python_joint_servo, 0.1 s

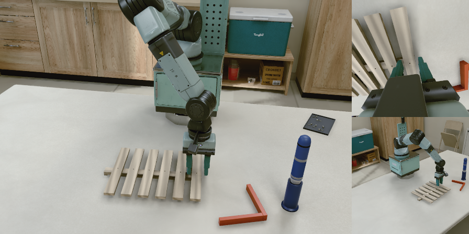R joints 16 64 40 112 -76 36 -108, 419 84 35, 0 0 -100, -8 100 0, 42. Camera 1276 149 682, -87 -14 -47, -16 99 1
arm.servo_j([0.276, 1.120, 0.690, 1.949, -1.323, 0.636, -1.894])
arm.gripper.move(0.042)

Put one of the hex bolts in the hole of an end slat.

arm.servo_j([0.247, 1.078, 0.719, 1.989, -1.302, 0.649, -1.871])
arm.gripper.move(0.045)
